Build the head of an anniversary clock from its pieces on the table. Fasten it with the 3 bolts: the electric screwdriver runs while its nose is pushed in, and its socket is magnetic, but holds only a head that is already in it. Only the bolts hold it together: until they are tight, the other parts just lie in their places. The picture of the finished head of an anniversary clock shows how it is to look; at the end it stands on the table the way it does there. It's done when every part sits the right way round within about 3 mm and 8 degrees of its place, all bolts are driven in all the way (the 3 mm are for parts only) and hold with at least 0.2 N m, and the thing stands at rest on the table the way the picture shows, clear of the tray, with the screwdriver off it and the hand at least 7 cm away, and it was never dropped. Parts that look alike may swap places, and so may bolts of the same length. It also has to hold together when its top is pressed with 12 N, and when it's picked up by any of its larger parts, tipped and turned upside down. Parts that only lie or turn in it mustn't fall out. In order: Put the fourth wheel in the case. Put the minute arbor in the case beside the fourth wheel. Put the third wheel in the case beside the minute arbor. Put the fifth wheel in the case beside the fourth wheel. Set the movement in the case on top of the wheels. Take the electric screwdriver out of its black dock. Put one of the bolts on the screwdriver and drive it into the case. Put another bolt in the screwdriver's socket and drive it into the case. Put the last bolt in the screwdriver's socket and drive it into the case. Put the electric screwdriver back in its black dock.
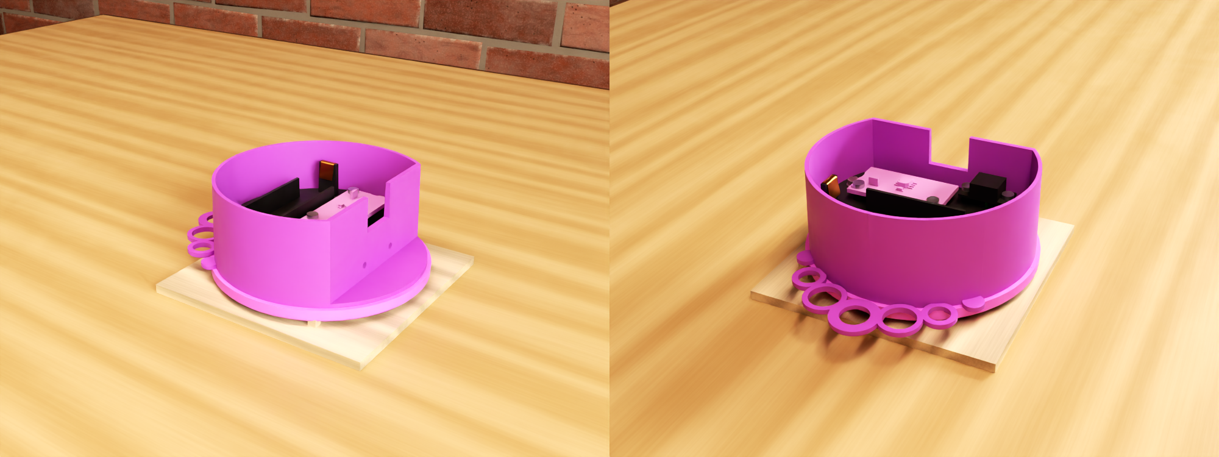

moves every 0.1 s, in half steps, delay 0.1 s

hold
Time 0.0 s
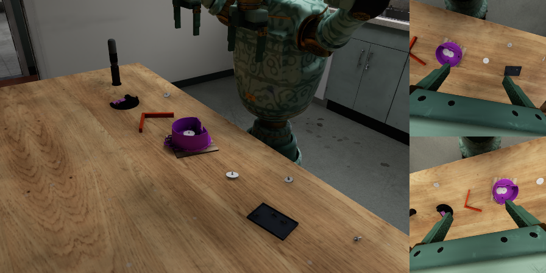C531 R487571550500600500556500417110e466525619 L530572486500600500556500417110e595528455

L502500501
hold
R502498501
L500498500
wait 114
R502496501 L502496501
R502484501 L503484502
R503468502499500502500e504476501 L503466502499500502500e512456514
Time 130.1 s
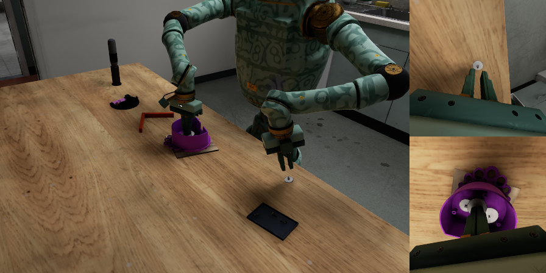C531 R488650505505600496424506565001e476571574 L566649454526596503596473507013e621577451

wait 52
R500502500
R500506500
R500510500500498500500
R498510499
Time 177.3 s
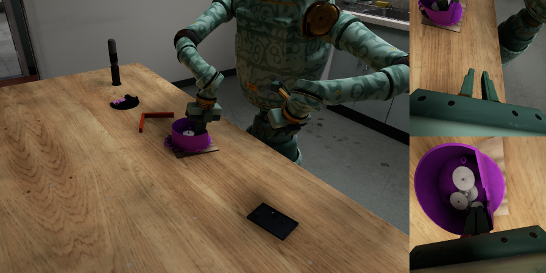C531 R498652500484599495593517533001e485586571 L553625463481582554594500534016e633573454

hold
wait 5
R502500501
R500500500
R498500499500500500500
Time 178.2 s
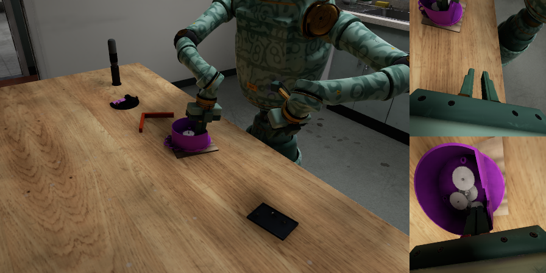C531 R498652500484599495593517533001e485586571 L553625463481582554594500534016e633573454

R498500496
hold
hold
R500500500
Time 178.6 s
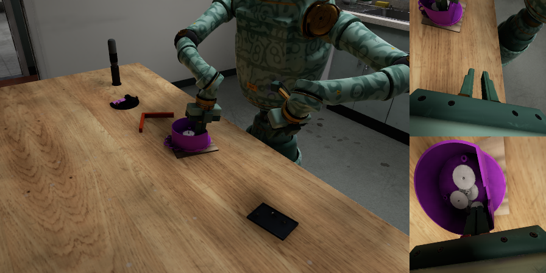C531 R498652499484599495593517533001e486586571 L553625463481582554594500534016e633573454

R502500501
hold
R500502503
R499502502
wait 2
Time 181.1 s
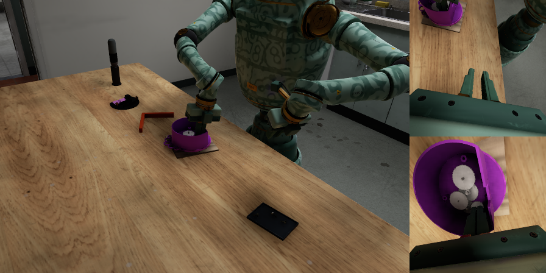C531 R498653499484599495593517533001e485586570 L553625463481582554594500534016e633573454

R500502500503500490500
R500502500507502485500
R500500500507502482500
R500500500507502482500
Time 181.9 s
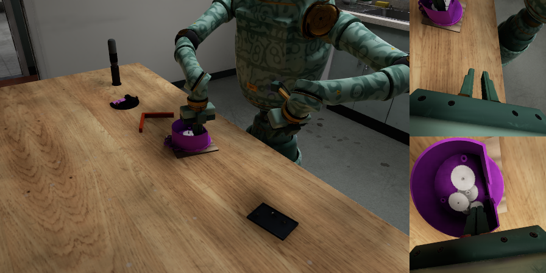C531 R498653499500600501595499532001e486586570 L553625463481582554594500534016e633573454

hold
hold
hold
R502500501501500498500
hold
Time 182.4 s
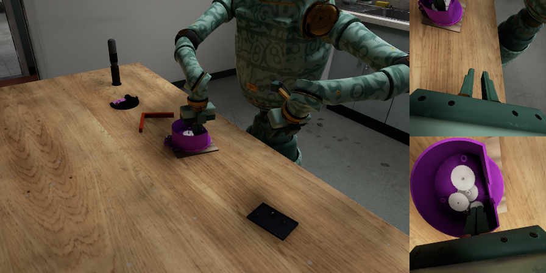C531 R498653499500600501595500532001e486586570 L553625463481582554594500534016e633573454

hold
hold
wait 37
R502500501500500500515
R502500501500500500508
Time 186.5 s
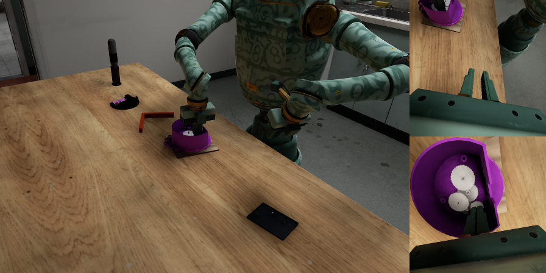C531 R498653499501600501595499532001e486586569 L553625463481582554594500534016e633573454

hold
hold
hold
hold
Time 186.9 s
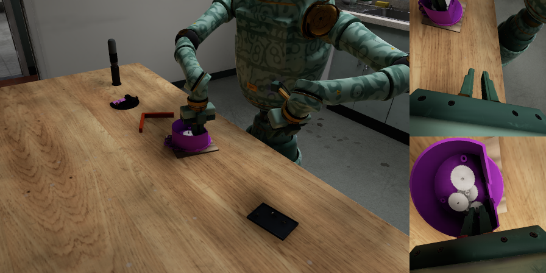C531 R498653499500600501595499532008e487586569 L553625463481582554594500534016e633573454

hold
R500498500
R500494500
R500480500
R502466501
R500448503
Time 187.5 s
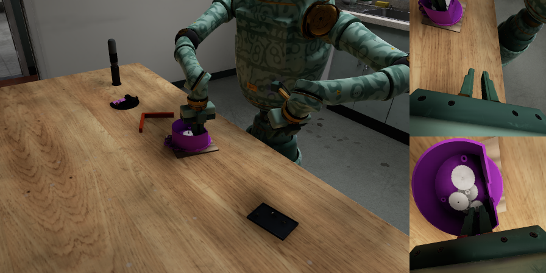C531 R498651499501600501595499532008e486585569 L553625463481582554594500534016e633573454

R500434503
R502438501
R502454501
R500476500
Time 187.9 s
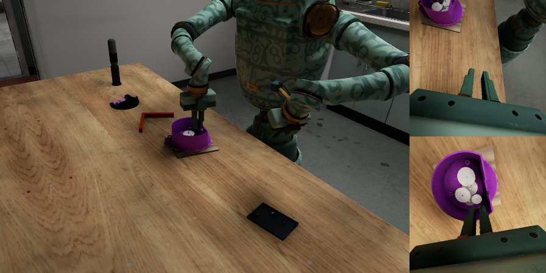C531 R498639499501600501595499532008e482578570 L553625463481582554594500534016e633573454

R500490500
hold
hold
hold
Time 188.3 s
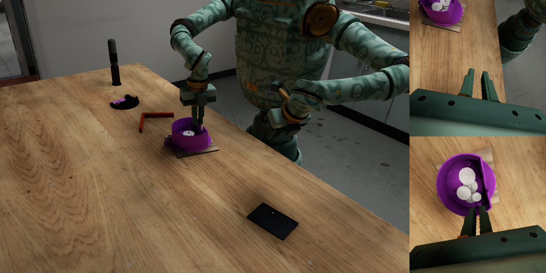C531 R498636499501600501595499532008e482576569 L553625463481582554594500534016e633573454

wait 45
R498500503500500500508
R493500509500504500500
R484500520500508500500
R470502535500514500500
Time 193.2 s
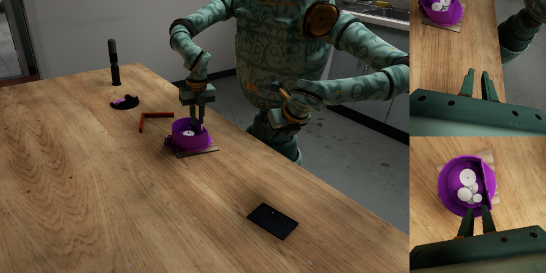C531 R497636501501600501595499530016e481576570 L553625463481582554594500534016e633573454

R456504549500518500500
R440504562500526500500
R433506572500530500500
R430506578500532500500
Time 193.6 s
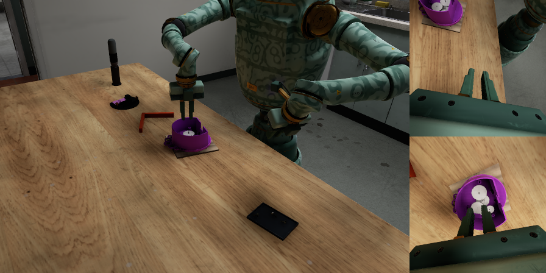C531 R485637513501600501599499512016e471579584 L553625463480582554594500534016e633573454

R429506579500532500500
R428506578502532501500
R428506578503530500500
R430506578501530498500
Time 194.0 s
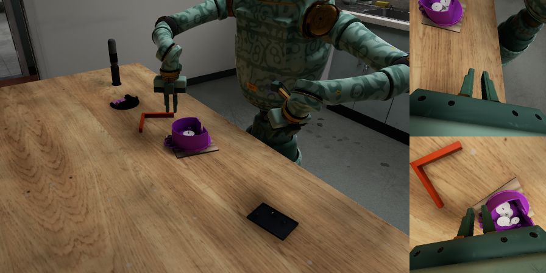C531 R470639530501600501599500489016e463580602 L553625463480582554594500534016e633573454

R430506578500532500500
R430506578502532501500
R430504578502532501500
R429504579502532501500
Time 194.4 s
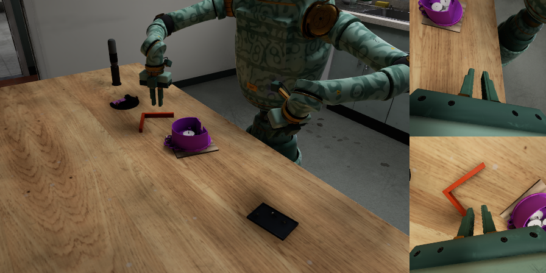C531 R457640544501600501595500469016e460581614 L553625463480582554594500534016e633573454

R429506576500530500500
R429506576500532500500
R429506576500532500500
R430506578502532501500
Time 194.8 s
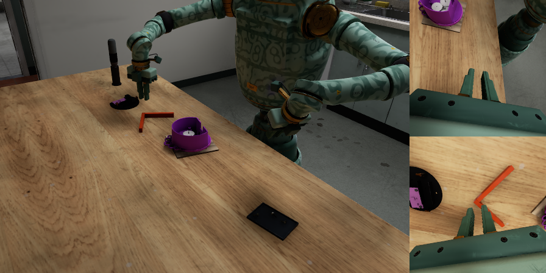C531 R442641560501600500585500448016e460580628 L553625463480582554594500534016e633573454

R430508575502530501500
R434510570502528501500
R440514565500528500500
R454518551500522500500
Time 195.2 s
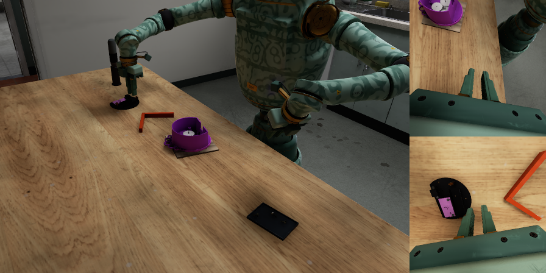C531 R427643575501600501572500431016e461580638 L553625463480582554594500534016e633573454

R466520537499514502500
R482520519500508503500
R493516509
R499508502
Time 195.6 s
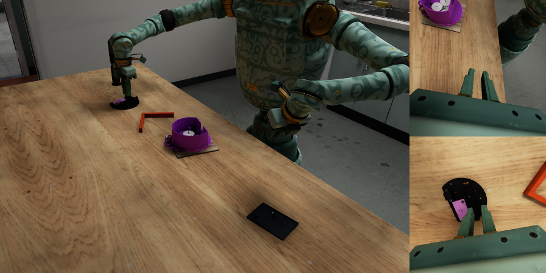C531 R421648582501600501565500424016e462581641 L553625463481582554594500534016e633573454

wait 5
R502498501
hold
hold
hold
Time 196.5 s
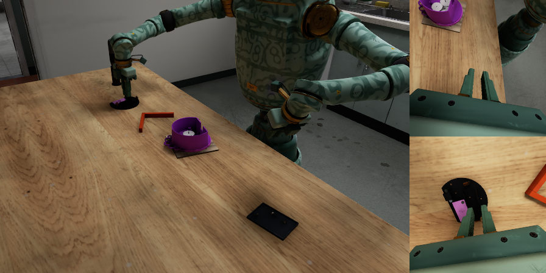C531 R421648582500600501565500424016e462582641 L553625463481582554594500534016e633573454

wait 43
R502504501
R503514500502498501500
R506528499503496500500
R508540499504494501500
R507542501
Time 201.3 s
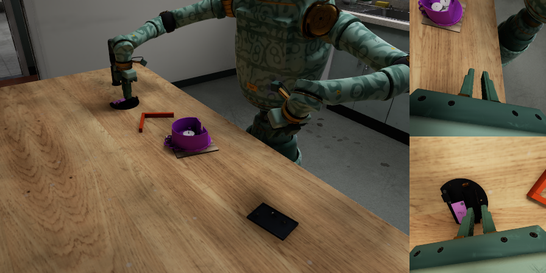C531 R422651582500600502566501425016e462583640 L553625463481582554594500534016e633573454

R503536502502498501500
R502526501
R502514501
R502506501
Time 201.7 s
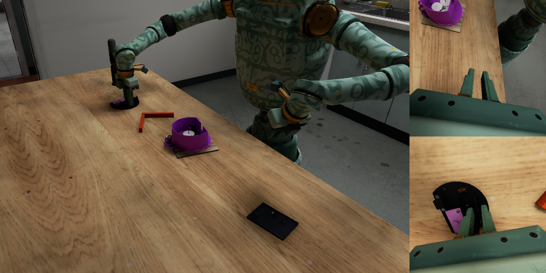C531 R422659582500600503568503426016e463587638 L553625463481582554594500534016e633573454

hold
R500498500500500500484
hold
hold
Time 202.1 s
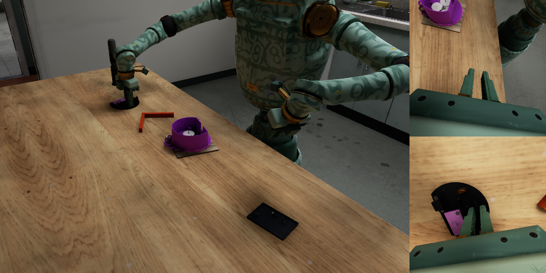C531 R423660582500600503568503426002e463587638 L553625463481582554594500534016e633573454

hold
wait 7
Re504510501
hold
hold
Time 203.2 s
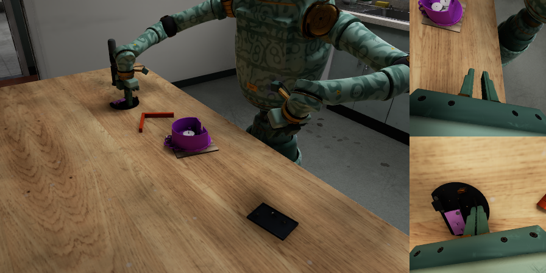C531 R422660582500600504568503427001e463588638 L553625463481582554594500534016e633573454

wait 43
R500496500
R502492501
R503482500500498500500
R502470497500494500500
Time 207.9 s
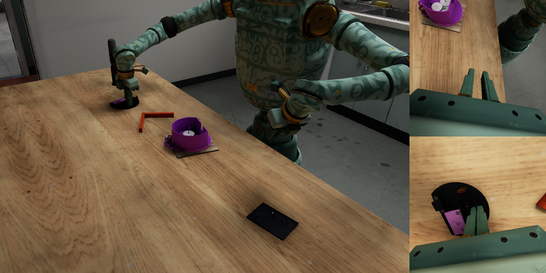C531 R423659582500600504568503426001e464588639 L553625463481582554594500534016e633573454

R506458489500482500500
R513452480500468500500
R525452469500448497500
R532454457500430497500
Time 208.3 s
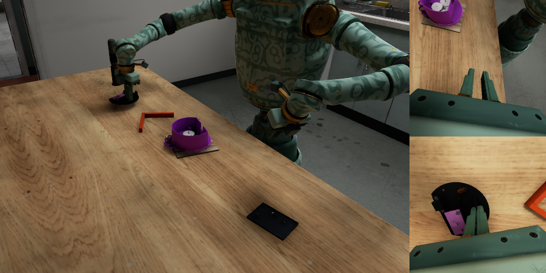C531 R424652580499600503577503436001e462584639 L553625463481582554594500534016e633573454

R538458449500418497500
R541464446500412497500
R542468444500408497500
R541472446501410498500
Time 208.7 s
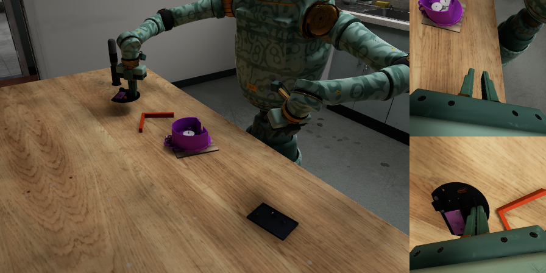C531 R432643570499600502599501487001e460579635 L553625463481582554594500534016e633573454

R541472446501410498500
R541474446500410497500
R540478447500410497500
R539480444500408497500
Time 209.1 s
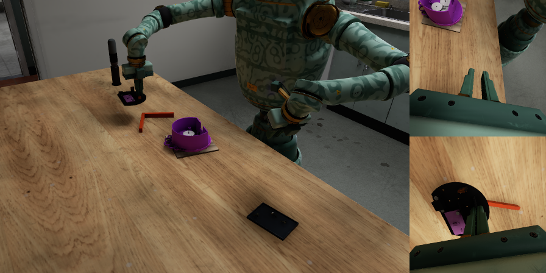C531 R440638559499600502586500551001e458574627 L553625463481582554594500534016e633573454

R539482444500408497500
R541482446500410497500
R542484447498410499500
R541486446498408499500
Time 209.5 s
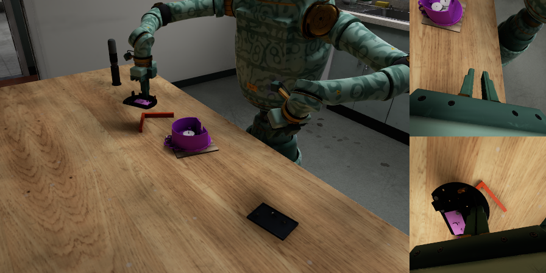C531 R448634547500600502536498593001e457570617 L553625463481582554594500534016e633573454

R541490446500410500500
R541492446500410500500
R541494446498410499500
R541496446498410499500
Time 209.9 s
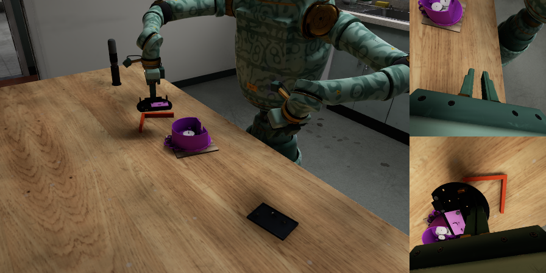C531 R458632534499600501462499593001e459565603 L553625463481582554594500534016e633573454

R541498446498410499500
R542500447498408499500
R541502446498408499500
R541504446498408499500
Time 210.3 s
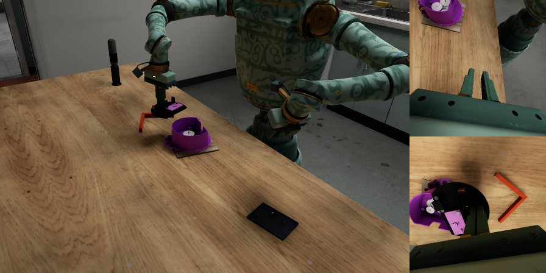C531 R465632524500600501418500557001e462564594 L553625463481582554594500534016e633573454

R541510446500410500500
R538514449498416499500
R532518457498428499500
R526520467497444500500
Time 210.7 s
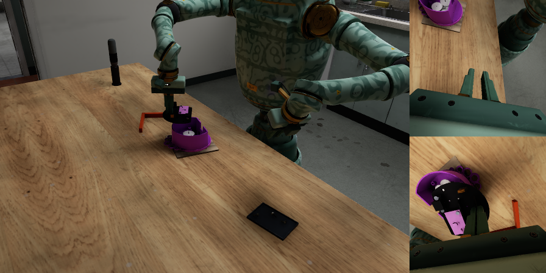C531 R473634512500600501400500495001e469563582 L553625463481582554594500534016e633573454

R516520480499464502500
R509516489500482500500
R502508497498494499500
hold
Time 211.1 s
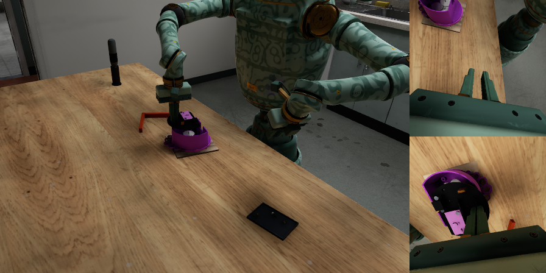C531 R477639507500600500406500466001e473565577 L553625463481582554594500534016e633573454

hold
hold
hold
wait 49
R503498500500500503500
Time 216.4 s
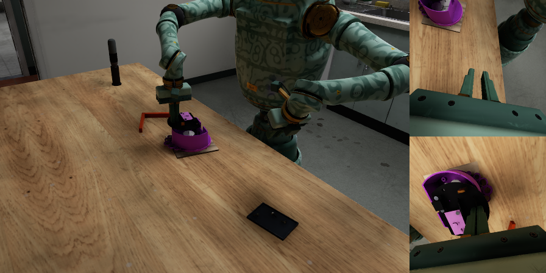C531 R477639507501600499406500466001e472565577 L553625463481582554594500534016e633573454

R507498498499500504500
R512498494498498509500
R513498493496498512500
R517498491496500512500
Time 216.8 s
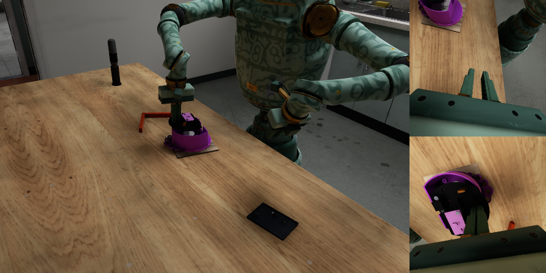C531 R479639506495600498407494465001e473564576 L553625463481582554594500534016e633573454

R515500491496500512500
R513504493497500510500
R511508496
R508512499
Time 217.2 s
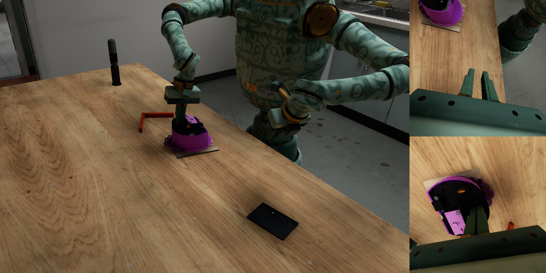C531 R481639504488599496407487465001e474564575 L553625463481582554594500534016e633573454

R504514501501500498500
R502516501501500496500
R502516501501500496500
R500518503501500496500
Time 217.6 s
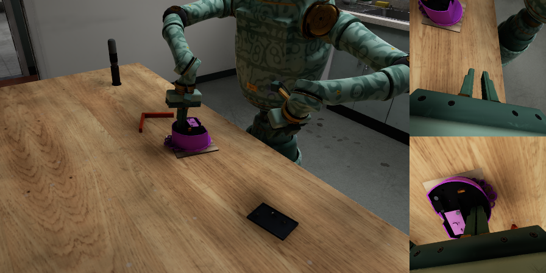C531 R482643504490599496407489465001e475566574 L553625463481582554594500534016e633573454

R502520501501500496500
R500520500501500496500
R500518500
R500514500501500498500
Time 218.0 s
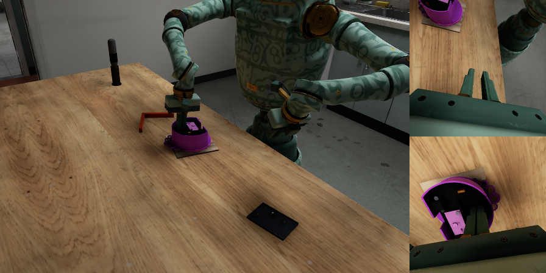C531 R482647504493600497407492465001e476569574 L553625463481582554594500534016e633573454

R500508500501500498500
R502504501
hold
hold
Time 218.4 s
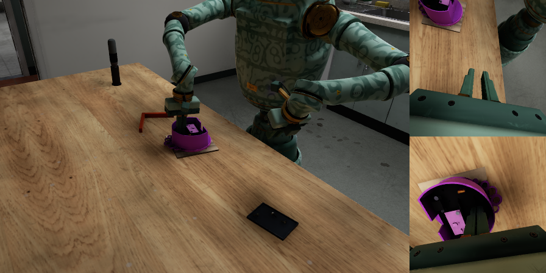C531 R482649504494600498406493465001e477571573 L553625463481582554594500534016e633573454

hold
Re501482496
hold
hold
hold
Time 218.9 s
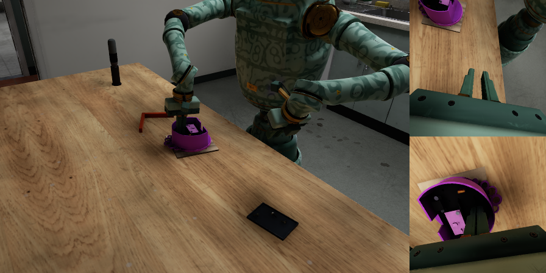C531 R482649504494600498406493465001e477569572 L553625463481582554594500534016e633573454

hold
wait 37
R500502500501498496500
R500506500502498491500
R500508500503498490500
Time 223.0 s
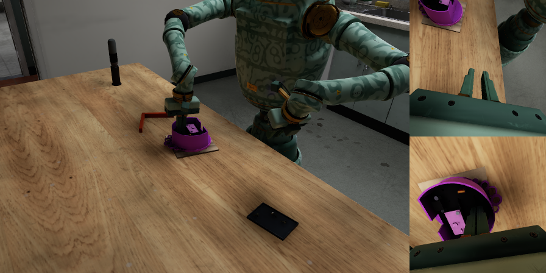C531 R482649504495600498407494465001e477569572 L553625463481582554594500534016e633573454

R500504500502500491500
R502502501
R502502501
R502502501
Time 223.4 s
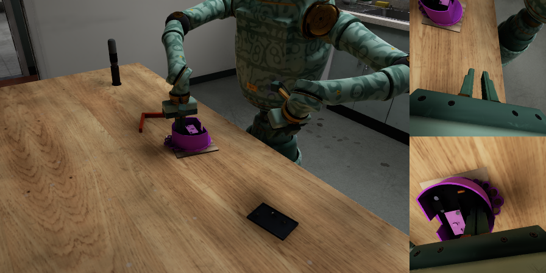C531 R482650504501600500407500464001e478571572 L553625463481582554594500534016e633573454

R500502500500500503500
R499502502499504504500
R499502502498506506500
R499504502499506504500
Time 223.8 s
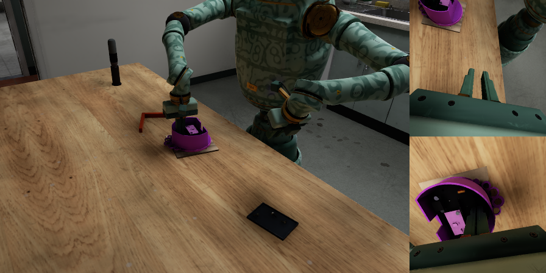C531 R482651504499600499406499465001e478571572 L553625463481582554594500534016e633573454

hold
R499502502499498502500
R500502500500496500500
R500502500502494501500
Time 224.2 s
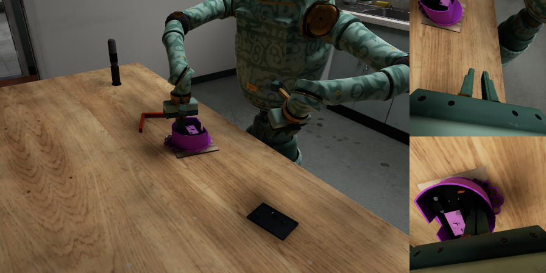C531 R482651504498600498406498466001e477571572 L553625463481582554594500534016e633573454

R503502500502494501500
hold
R501504498
R501504498500500500500
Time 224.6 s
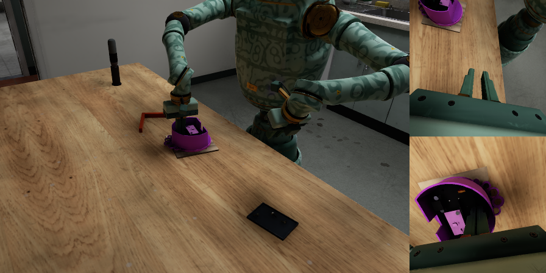C531 R482651504498600499407498464001e478571572 L553625463481582554594500534016e633573454

R500504500500502500500
R499502502500502500500
R499502502500502500500
hold
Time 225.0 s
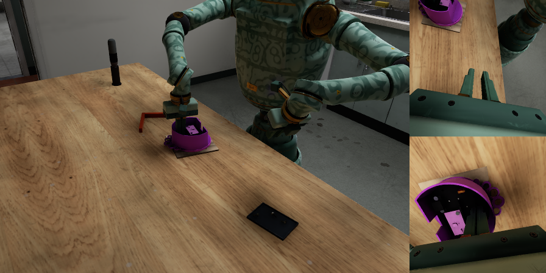C531 R482651504499600499406499465001e478571572 L553625463481582554594500534016e633573454

hold
hold
hold
Re503484492
hold
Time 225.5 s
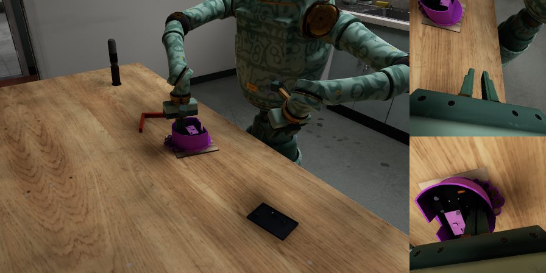C531 R482651504500600499406499465001e478571572 L553625463481582554594500534016e633573454

hold
hold
hold
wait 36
R500500500502500501514
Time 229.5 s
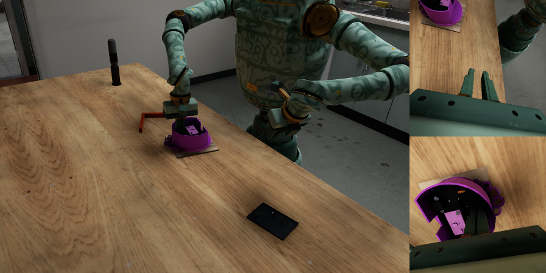C531 R482651504500600499406499465001e478569571 L553625463481582554594500534016e633573454

R500500500502500501511
hold
hold
hold
hold
